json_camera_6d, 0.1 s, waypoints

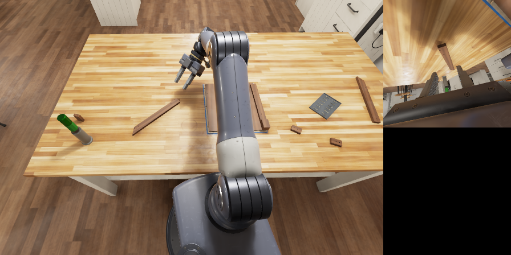R -49 -206 832, -54 77 34, 68 64 -37, 48. Base. Camera 1480, 0 -51 -86
{"arm": {"position": [-0.049, -0.206, 0.832], "rotation": [0.507, -0.033, 0.861, 0.676, 0.636, -0.373], "gripper": 0.048}, "base": [0.000, 0.000, 0.000]}

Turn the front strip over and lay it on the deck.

{"arm": {"position": [-0.064, -0.174, 0.862], "rotation": [0.516, -0.039, 0.856, 0.678, 0.629, -0.380], "gripper": 0.045}, "base": [0.000, 0.000, 0.000]}
